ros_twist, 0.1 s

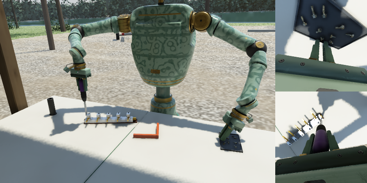R 405 -351 216, 1 0 -100, -1 -100 0, 32. L 329 417 25, 20 -41 -89, 90 44 0, 11. Base. Camera 1300 437 618, -84 -41 -35, -42 91 -4

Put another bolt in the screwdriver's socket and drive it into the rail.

right_twist: {linear: {x: -0.002, y: 0.003, z: -0.002}, angular: {x: 0.00, y: 0.00, z: 0.00}}
right_gripper: {position: 0.000}
left_twist: {linear: {x: 0.001, y: 0.006, z: -0.009}, angular: {x: 0.00, y: 0.00, z: 0.00}}
left_gripper: {position: 0.011}
cmd_vel: {linear: {x: 0.000, y: 0.000}, angular: {z: 0.00}}
